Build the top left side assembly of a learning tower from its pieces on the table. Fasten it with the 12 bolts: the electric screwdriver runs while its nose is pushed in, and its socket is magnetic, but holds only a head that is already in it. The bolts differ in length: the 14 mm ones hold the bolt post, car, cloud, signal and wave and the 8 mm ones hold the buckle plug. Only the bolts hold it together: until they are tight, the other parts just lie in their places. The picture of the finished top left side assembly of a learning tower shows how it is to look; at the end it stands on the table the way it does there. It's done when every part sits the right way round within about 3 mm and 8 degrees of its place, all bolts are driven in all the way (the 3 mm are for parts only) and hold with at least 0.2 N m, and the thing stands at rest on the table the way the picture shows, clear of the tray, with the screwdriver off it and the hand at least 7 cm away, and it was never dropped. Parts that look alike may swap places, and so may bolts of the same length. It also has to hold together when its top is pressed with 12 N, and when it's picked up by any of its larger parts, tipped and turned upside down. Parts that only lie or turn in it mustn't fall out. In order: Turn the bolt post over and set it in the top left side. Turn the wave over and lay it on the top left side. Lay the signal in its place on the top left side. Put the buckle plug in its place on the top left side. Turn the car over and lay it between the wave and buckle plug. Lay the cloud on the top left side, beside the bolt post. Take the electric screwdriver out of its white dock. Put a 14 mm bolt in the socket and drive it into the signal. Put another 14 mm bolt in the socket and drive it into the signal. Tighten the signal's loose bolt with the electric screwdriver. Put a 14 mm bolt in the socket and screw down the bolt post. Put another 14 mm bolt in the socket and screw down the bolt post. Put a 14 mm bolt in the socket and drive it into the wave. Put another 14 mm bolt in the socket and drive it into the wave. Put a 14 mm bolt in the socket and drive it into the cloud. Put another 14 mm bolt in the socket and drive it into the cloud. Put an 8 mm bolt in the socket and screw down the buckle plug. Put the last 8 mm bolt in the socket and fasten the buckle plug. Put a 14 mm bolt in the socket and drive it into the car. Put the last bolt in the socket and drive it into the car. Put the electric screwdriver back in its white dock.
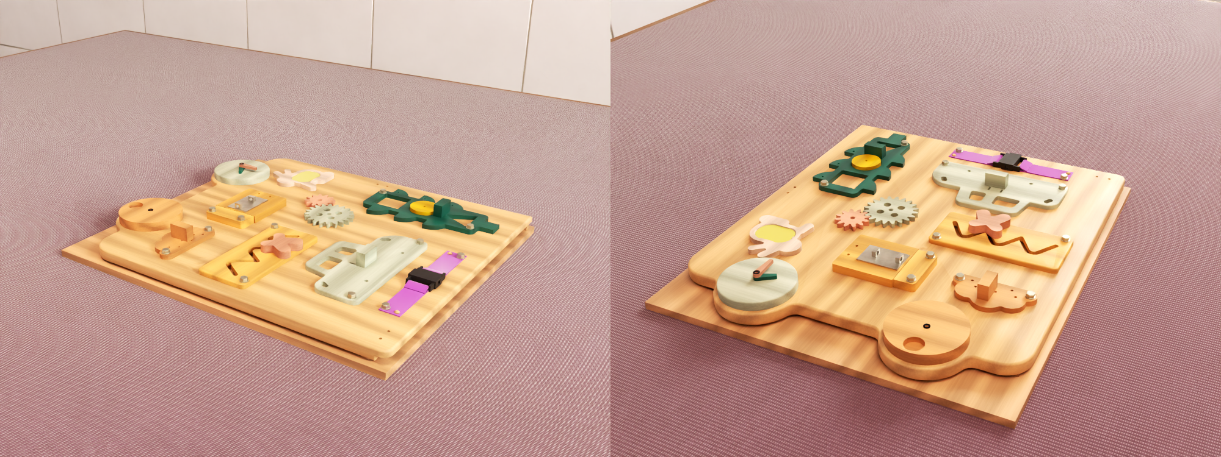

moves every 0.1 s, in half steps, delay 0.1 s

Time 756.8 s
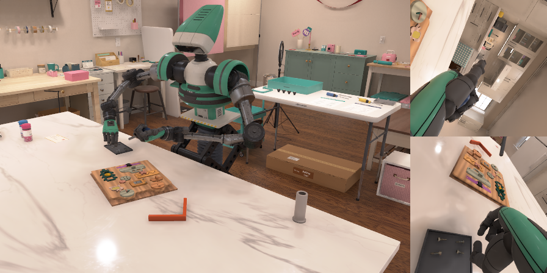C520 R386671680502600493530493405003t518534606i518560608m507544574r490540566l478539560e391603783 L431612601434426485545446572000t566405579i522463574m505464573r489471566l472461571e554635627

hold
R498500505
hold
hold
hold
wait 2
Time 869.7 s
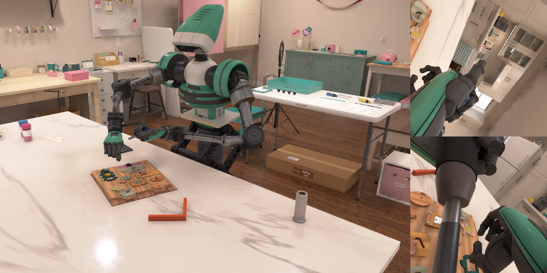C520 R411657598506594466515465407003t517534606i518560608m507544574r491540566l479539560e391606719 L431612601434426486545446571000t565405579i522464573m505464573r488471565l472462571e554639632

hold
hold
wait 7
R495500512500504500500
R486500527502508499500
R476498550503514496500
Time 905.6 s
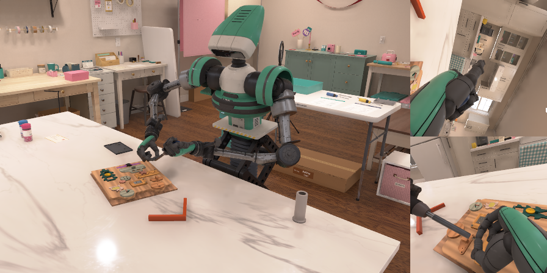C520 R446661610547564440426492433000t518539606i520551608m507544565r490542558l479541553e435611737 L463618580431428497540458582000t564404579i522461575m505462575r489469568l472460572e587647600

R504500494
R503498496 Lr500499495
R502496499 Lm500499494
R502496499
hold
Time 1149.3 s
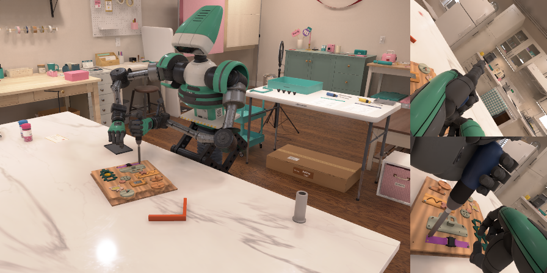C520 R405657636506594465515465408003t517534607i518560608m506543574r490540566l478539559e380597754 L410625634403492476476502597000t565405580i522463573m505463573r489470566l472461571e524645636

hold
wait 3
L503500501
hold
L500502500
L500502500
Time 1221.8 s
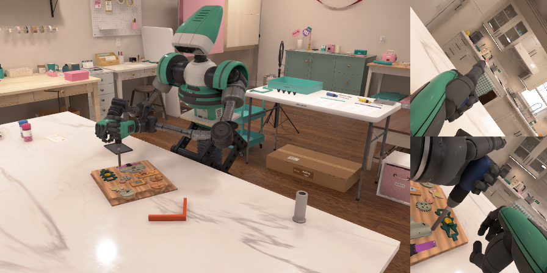C520 R390650634491594466474465410003t518534606i518561608m506544574r490541566l479539559e411645749 L391622619400493502502501600000t565405580i522463573m505464573r489470566l472461571e520634624

L501502502e500496496
L501502502
hold
hold
hold
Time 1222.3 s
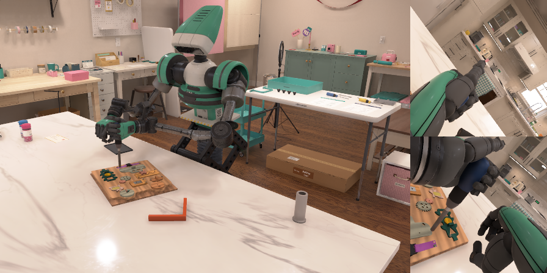C520 R390650634491594466474465410003t518534606i518561608m506544574r490541566l479539559e411645749 L391623619400493502502501600000t565405580i522463573m505464573r489470566l472461571e520633624

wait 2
L502500499
L502502499
L500506500
L501508502
L501508502
L500506500
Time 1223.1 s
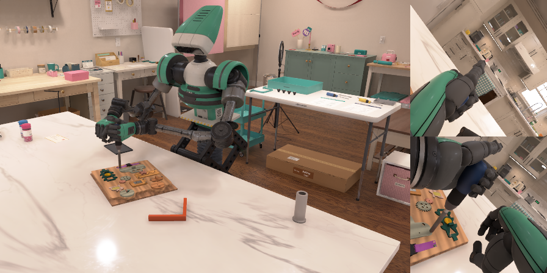C520 R390650634491594466474465410003t518534606i518561608m506544574r490541566l479539559e411645749 L391624619400493502502501600000t565405580i522463573m505464573r489470566l472461571e520634624

hold
hold
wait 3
L502506499
L502508499
L500510500
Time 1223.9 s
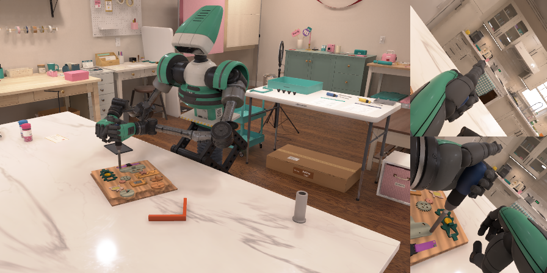C520 R390650634491594466474465410003t518534606i518561608m506544574r490541566l479539559e411645749 L391625619400493502502501600000t565405580i522463573m505464573r489470566l472461571e520634624

L500512500
hold
L500510500
L499512498
hold
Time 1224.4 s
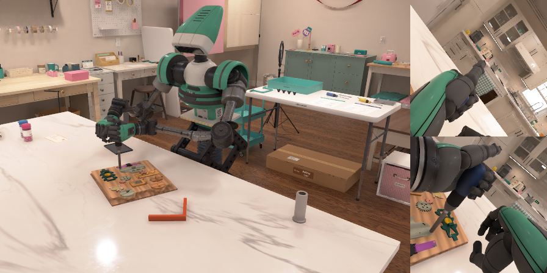C520 R390650634491594466474465410003t518534606i518561608m506544574r490541566l479539559e411645749 L391625619400494502502501600000t565405580i522463573m505464573r489470566l472461571e520634625

L500510500i500499494
hold
hold
Lm500499494
Le508542543
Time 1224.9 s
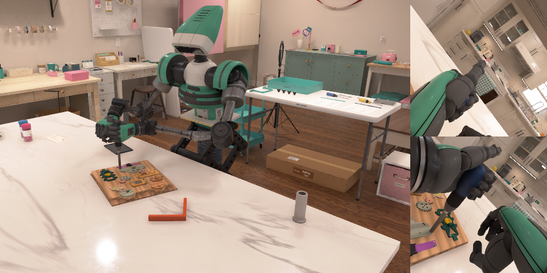C520 R390650634491594466474465410003t518534606i518561608m506544574r490541566l479539559e411645749 L391626619400494502502501600000t565405580i522463572m505464573r489470566l472461571e520634625

L500510500
L502512499
hold
hold
L502512499
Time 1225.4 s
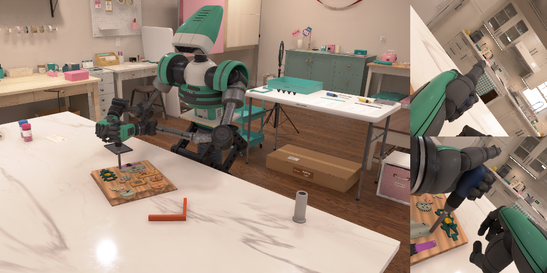C520 R390650634491594466474465410003t518534606i518561608m506544574r490541566l479539559e411645749 L391626619400494502502501600000t565405580i522463572m505464573r489471565l472461571e520639630

hold
hold
L499512498
hold
hold
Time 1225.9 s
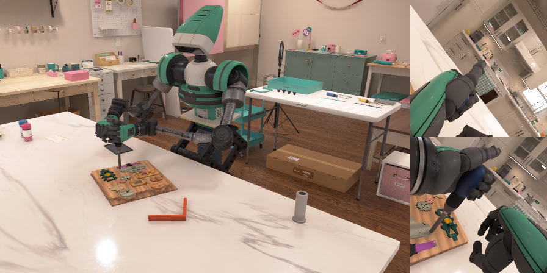C520 R390650634491594466474465410003t518534606i518561608m506544574r490541566l479539559e411645749 L391626619400494502502501600000t565405580i522463572m505464573r489471565l472461571e520639630

hold
hold
hold
L502512499
hold
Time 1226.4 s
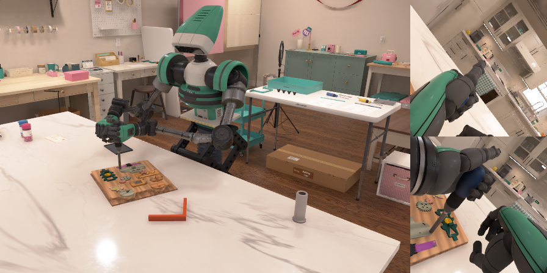C520 R390650634491594466474465410003t518534606i518561608m506544574r490541566l479539559e411645749 L391626619400494502502501600000t565405580i522463572m505464573r489471565l472461571e520639630

hold
hold
hold
hold
L500512500
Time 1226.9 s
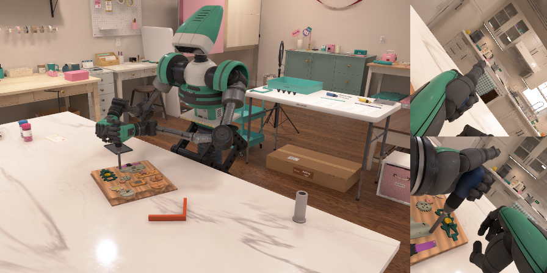C520 R390650634491594466474465410003t518534606i518561608m506544574r490541566l479539559e411645749 L391626619400494502502501600000t565405580i522463572m505464573r489471566l472461571e520639630

hold
L501512497
L501512497
hold
hold
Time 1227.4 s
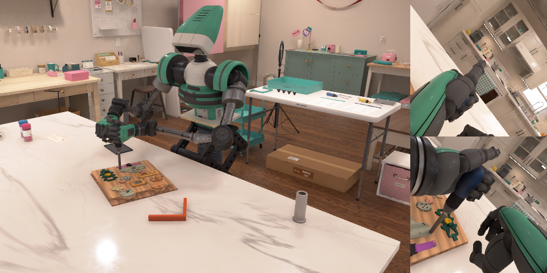C520 R390650634491594466474465410003t518534606i518561608m506544574r490541566l479539559e411645749 L391627619400494502502501600000t565405580i522463572m505464573r489471566l472461571e520639630

hold
hold
L502512499
hold
hold
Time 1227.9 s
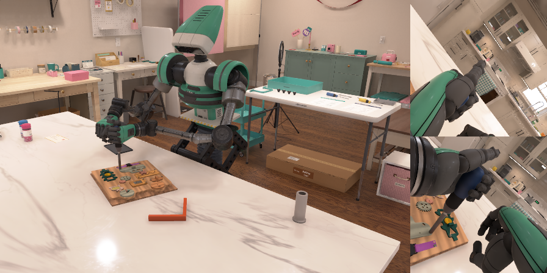C520 R390650634491594466474465410003t518534606i518561608m506544574r490541566l479539559e411645749 L391627619400494502502501600000t565405580i522463572m505464573r489471566l472461571e520639630

L499512498
hold
hold
L502512499
hold
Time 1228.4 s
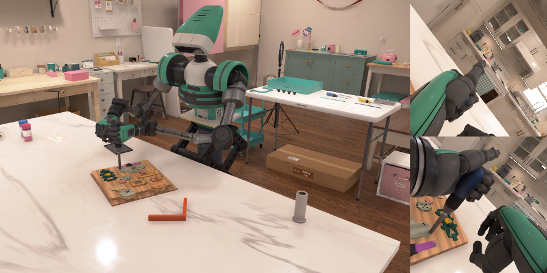C520 R390650634491594466474465410003t518534606i518561608m506544574r490541566l479539559e411645749 L391627619400494502502501600000t565405580i522463572m505464573r489471565l472461571e520639630

hold
hold
hold
L500512500
hold
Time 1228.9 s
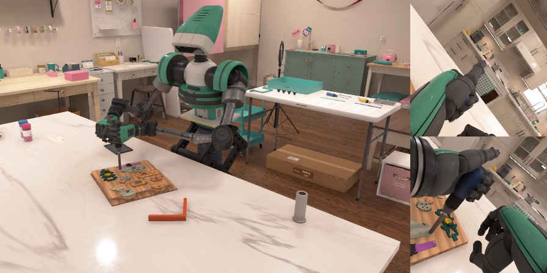C520 R390650634491594466474465410003t518534606i518561608m506544574r490541566l479539559e411645749 L391627619400494502502501600000t565405580i522463572m505464573r489470566l472461571e520639630

hold
hold
hold
hold
hold
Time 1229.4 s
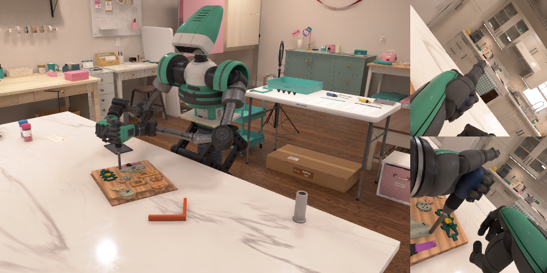C520 R390650634491594466474465410003t518534606i518561608m506544574r490541566l479539559e411645749 L391627619400495502502501600000t565405580i522463572m505464573r489470566l472461571e520639630

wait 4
L501510497501498502500
L501508497501496502500
L501502497502494504500
L503494496501492502500
L503490496501494502500
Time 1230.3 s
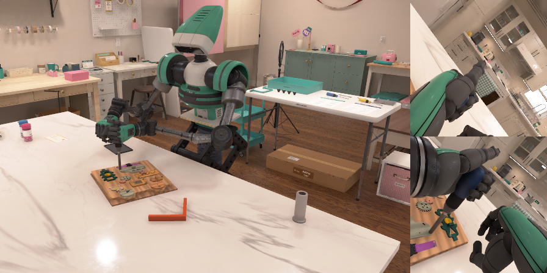C520 R390650634491594466474465410003t518534606i518561608m506544574r490541566l479539559e411645749 L391626619400494499499501600000t565405580i522463572m505464573r489470566l472461571e520640631

L501486497501496502500
L502484499
hold
L501496502
L500498500500500500500
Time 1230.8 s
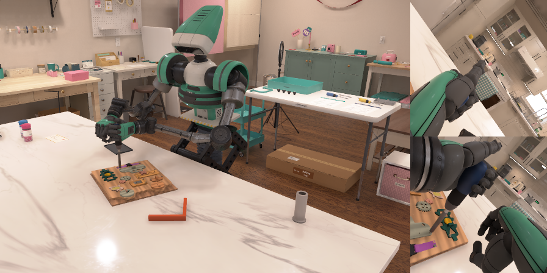C520 R390650634491594466474465410003t518534606i518561608m506544574r490541566l479539559e411645749 L391624618400493497497501600000t565405580i522463572m505464573r489471566l472461571e519640631

hold
hold
L501496502
L501488502
L500476500
L500472500
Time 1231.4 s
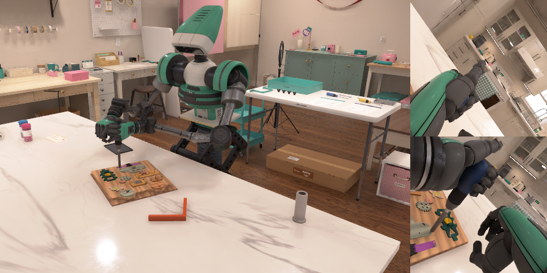C520 R390650634491594466474465410003t518534606i518561608m506544574r490541566l479539559e411645749 L391623618400493497497501600000t565405580i522463572m505464573r489471566l472461571e519640631

L500474500
L501482502
hold
hold
hold
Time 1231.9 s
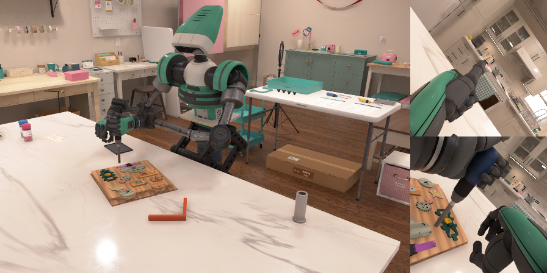C520 R390650634491594466474465410003t518534606i518561608m506544574r490541566l479539559e411645749 L391618618400493497497501600000t565405580i522463572m505464573r489471566l472461571e518639630

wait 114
L502498499
L504498496501500502500e505496491
L514496488505500506500
L528496480512502514500e526500489
L539494474517502521500e539498489
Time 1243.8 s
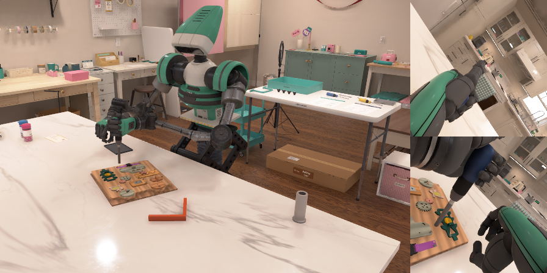C520 R389650634491594466474465410003t518534606i518561608m506544574r490541566l479539559e411645749 L393617617401489497497498600000t565405580i522463572m505464573r489471566l472461571e519638629

L548494470520504528500e545500491
L554492469525506532500e550500493
L556494468529508537500e553502494
L556490470533510539500e552500497
L558494473535512539500e553500498
